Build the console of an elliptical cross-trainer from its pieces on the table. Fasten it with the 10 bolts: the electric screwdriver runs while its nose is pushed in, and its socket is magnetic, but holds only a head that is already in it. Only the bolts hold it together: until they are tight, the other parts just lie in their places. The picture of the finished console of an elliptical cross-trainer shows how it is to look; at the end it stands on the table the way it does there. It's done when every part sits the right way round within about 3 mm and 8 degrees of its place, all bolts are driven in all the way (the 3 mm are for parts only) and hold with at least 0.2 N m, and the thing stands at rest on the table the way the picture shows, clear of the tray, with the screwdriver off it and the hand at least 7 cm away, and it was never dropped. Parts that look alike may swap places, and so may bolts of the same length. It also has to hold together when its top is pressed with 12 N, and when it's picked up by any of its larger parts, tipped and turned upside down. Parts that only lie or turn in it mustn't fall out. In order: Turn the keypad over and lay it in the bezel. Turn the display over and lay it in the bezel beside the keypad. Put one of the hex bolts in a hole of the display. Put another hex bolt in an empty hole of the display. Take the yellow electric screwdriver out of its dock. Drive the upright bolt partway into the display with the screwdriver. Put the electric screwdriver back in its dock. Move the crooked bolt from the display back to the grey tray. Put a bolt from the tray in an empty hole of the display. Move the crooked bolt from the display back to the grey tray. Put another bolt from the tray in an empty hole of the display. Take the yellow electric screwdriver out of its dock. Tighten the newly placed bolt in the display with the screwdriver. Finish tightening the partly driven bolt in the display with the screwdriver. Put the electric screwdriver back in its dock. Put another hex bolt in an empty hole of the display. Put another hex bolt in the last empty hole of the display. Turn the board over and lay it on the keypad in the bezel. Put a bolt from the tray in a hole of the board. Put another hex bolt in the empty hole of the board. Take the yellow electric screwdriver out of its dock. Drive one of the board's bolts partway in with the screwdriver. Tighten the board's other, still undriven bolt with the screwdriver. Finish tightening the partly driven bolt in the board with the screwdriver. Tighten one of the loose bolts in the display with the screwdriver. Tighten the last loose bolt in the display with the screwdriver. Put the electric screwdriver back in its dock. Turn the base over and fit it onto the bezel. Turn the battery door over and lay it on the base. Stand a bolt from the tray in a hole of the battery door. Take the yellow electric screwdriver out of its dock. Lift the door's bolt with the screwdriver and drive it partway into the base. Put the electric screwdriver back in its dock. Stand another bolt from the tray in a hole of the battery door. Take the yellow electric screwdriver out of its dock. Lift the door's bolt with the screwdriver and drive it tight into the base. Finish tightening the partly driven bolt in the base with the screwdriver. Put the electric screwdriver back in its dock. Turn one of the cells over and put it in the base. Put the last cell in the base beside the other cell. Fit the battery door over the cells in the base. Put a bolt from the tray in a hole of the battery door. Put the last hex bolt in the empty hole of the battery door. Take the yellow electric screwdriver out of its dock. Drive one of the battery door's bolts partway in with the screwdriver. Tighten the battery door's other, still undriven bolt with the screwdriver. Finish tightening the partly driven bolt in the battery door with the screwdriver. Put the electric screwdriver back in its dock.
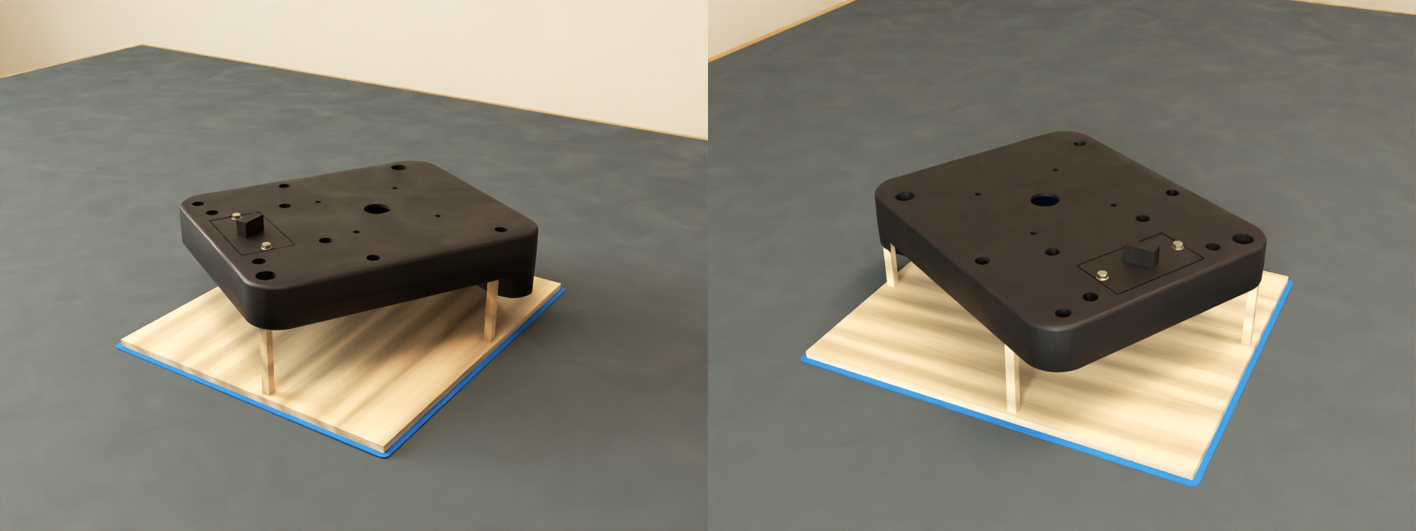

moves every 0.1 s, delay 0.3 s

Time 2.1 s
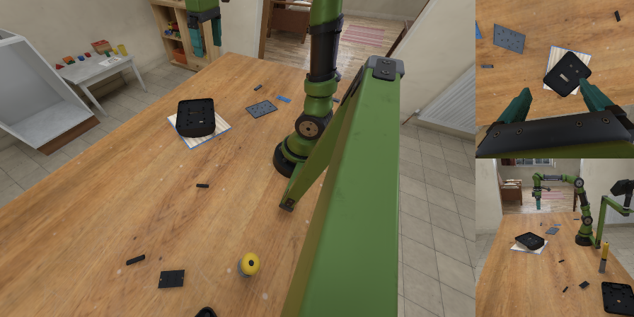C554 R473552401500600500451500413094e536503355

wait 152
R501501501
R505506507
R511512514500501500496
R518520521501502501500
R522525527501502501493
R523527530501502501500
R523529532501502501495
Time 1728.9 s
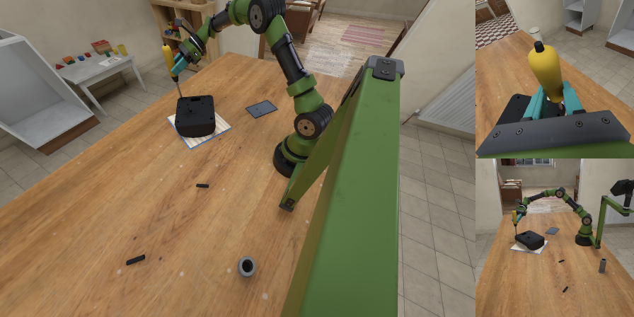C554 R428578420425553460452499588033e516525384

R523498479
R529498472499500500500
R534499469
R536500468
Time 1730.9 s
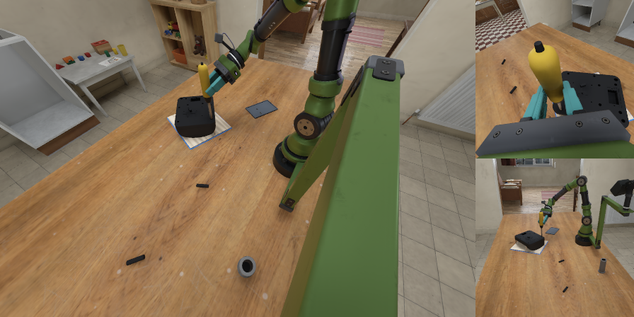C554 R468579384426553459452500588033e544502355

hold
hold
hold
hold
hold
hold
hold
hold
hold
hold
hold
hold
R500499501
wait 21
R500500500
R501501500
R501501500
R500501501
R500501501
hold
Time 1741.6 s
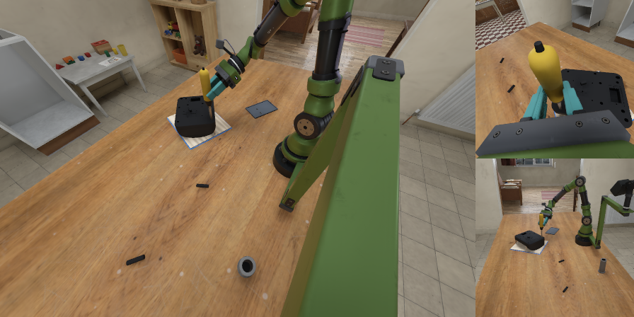C554 R468583384425553460452500588033e543502357

R500502500
R501503499
R501504500
R500505500
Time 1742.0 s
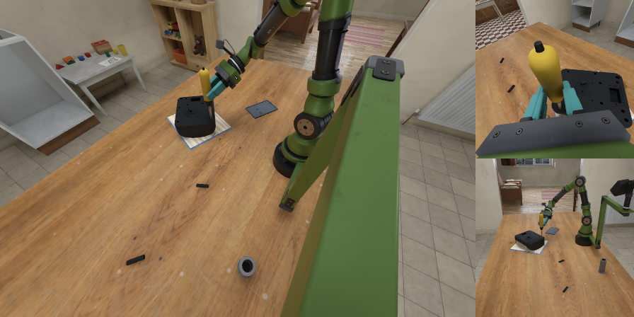C554 R468583384425553460452500588033e543502357

R501505500
hold
R501504500
R501504500
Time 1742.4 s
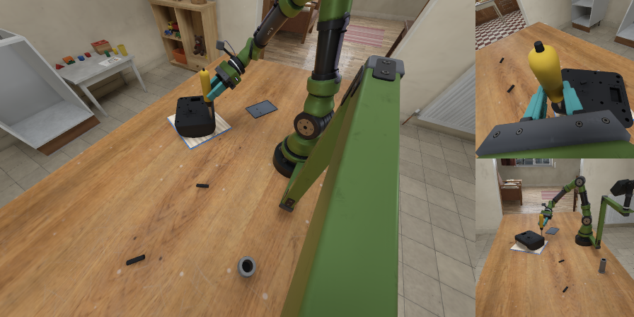C554 R468584384425553460452500588033e542502357

hold
hold
hold
hold
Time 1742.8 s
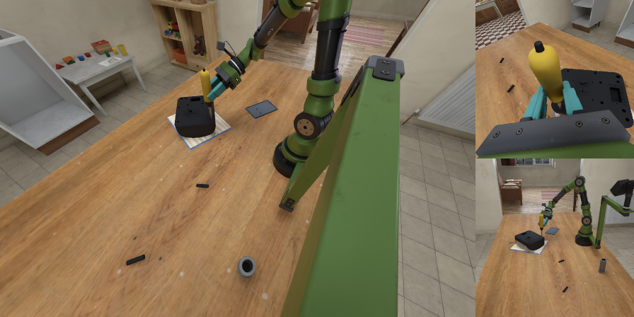C554 R468584384425552459452500588033e542503358

hold
hold
hold
hold
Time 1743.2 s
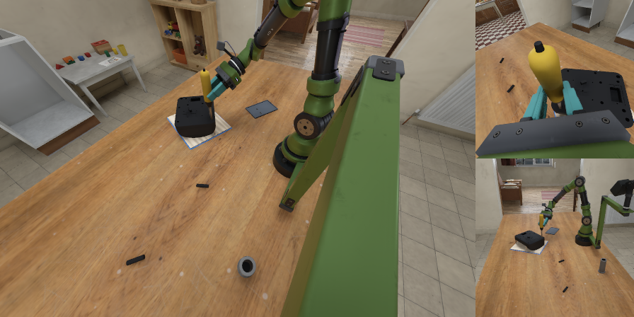C554 R468584384425552459452500588033e542503358

R502504500
hold
hold
R501504499
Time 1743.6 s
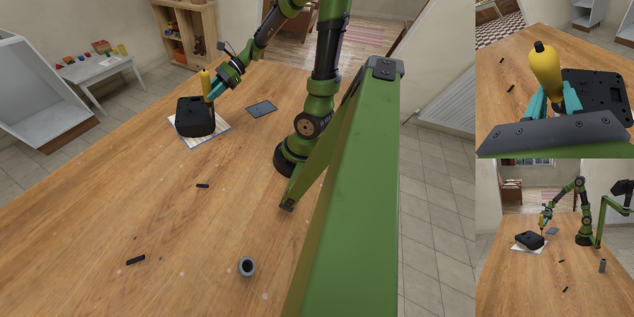C554 R468584384425552459452500588033e542503358

hold
hold
hold
hold
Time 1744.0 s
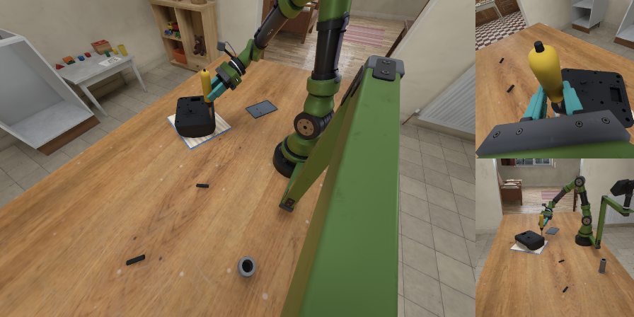C554 R468584384425552460452499588033e542503358

hold
hold
hold
hold
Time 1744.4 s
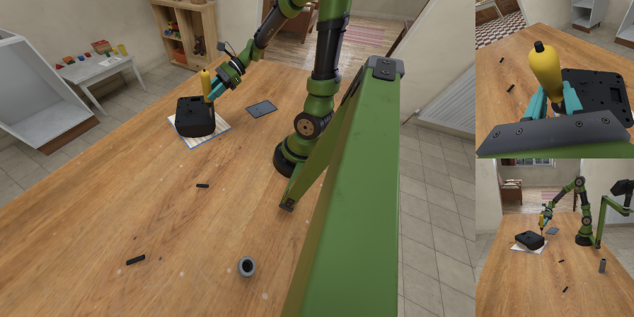C554 R468584384425552460452499588033e542503358

hold
hold
hold
hold
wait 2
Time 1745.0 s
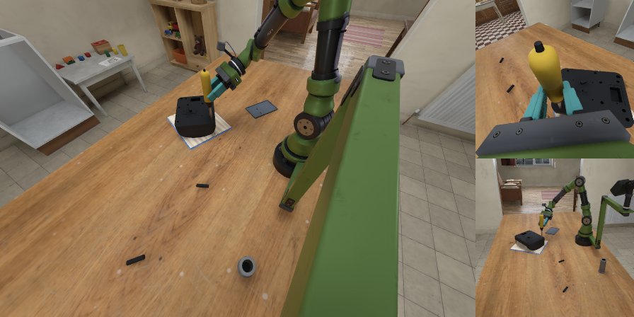C554 R468584384425552460452499588033e542503358

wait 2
R501500499500499498500
R502489499500496499500
R502481499500495500500
R501483500499497500500
hold
R499497501
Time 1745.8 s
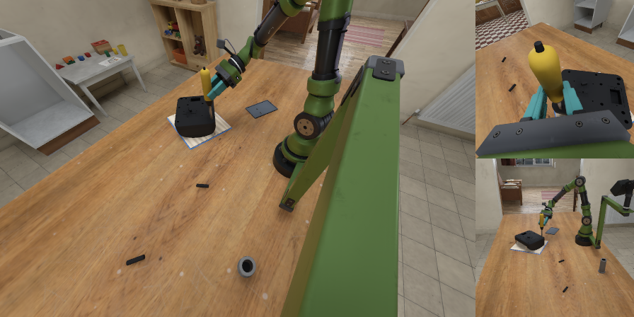C554 R469581384426552457449499586033e543502357

R499498501500500501500
hold
hold
hold
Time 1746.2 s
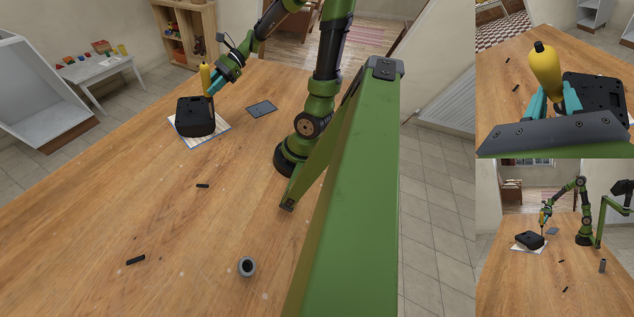C554 R469579384427552456448500585033e544502356

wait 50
R500498500
R500494500
R500489500
R500484500
R501483499500499500500
R501487495500498500500
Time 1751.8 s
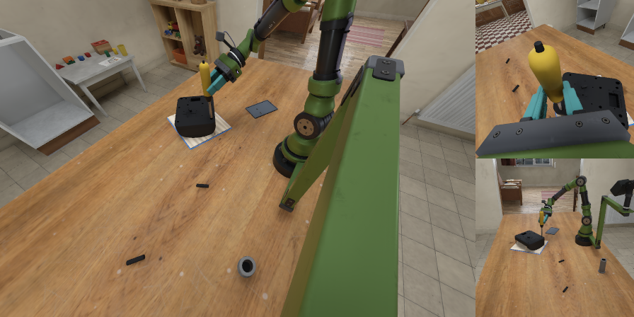C554 R469577384427552456448499585033e545502355

R502491489500496501500
R505496480500493501500
R508500471500491500500
R511501461500487500500
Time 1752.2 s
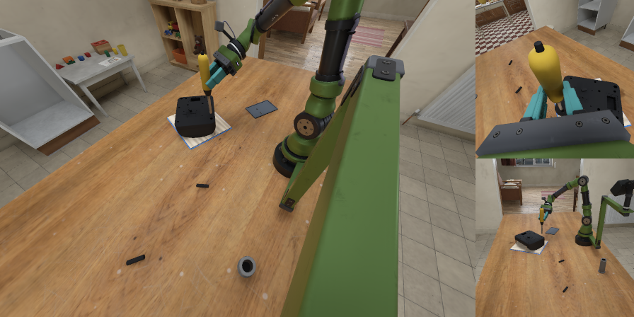C554 R469571383428552455447499585033e547501353

R512500453500484500500
R512500448500483500500
R512500448500483500500
R512499449500483500500
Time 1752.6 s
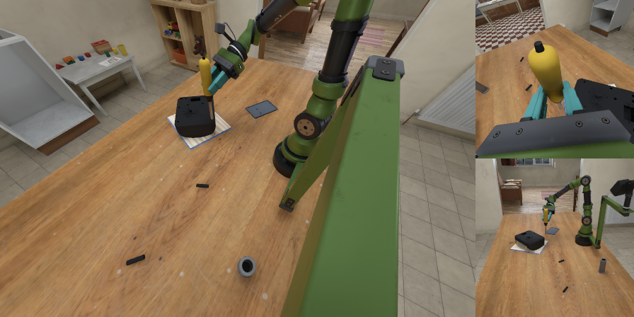C554 R472571370434552445435499576033e550500349

R512498450499483499500
R513498450499483499500
R514499450500483500500
R514500449500483500500
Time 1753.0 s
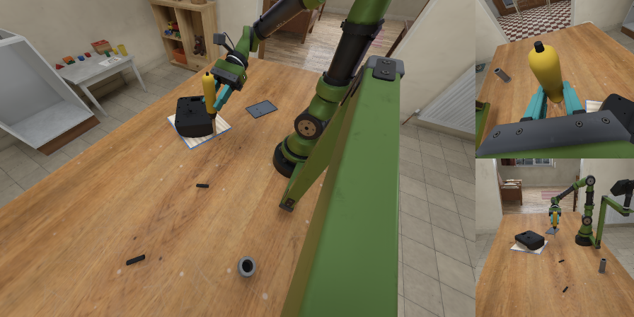C554 R478571348451552431418498557033e554500342

R513499449500483500500
R513500450500483500500
R512500451499483500500
R511500451499483500500
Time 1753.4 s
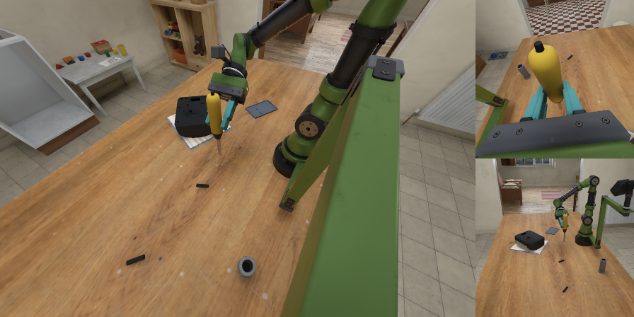C554 R484571325471553420406499534033e559500338

R512500450500483500500
R513500451500483500500
R513500452499484500500
R513501453499484500500
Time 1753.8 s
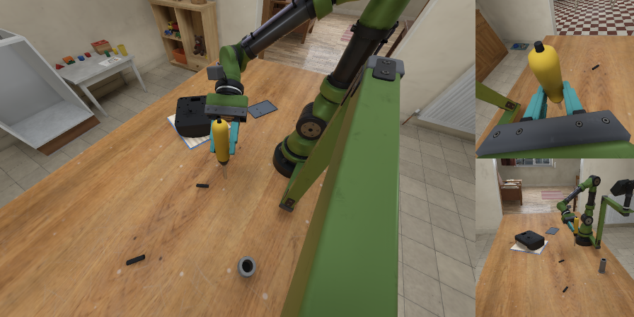C554 R489571303493553416400499508033e558500338

R513501453500483500500
R512501454500483500500
R512501455499484500500
R511499457499486500500
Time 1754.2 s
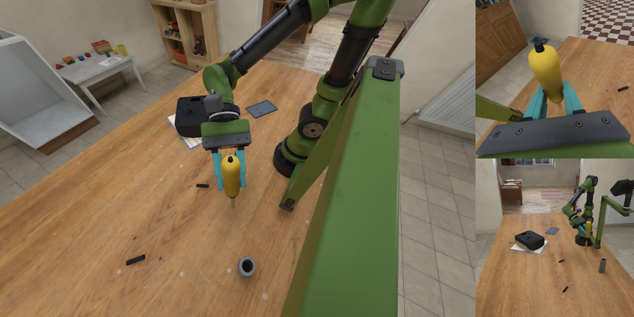C554 R496572281515553417402500482033e552500339

R510498462500488500500
R507499471500490500500
R503500481499493500500
R501503489499497500500
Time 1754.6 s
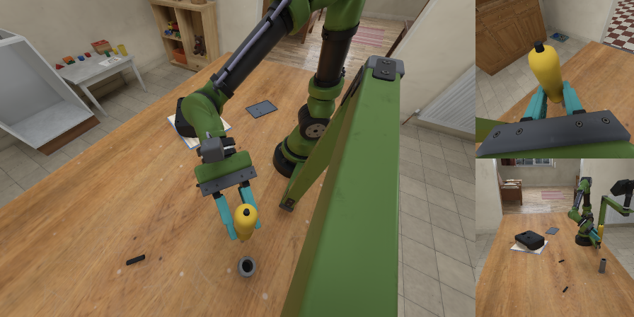C554 R502573262535554423409500459033e538502340

R501505494
R500504498500499500500
R500503499
hold
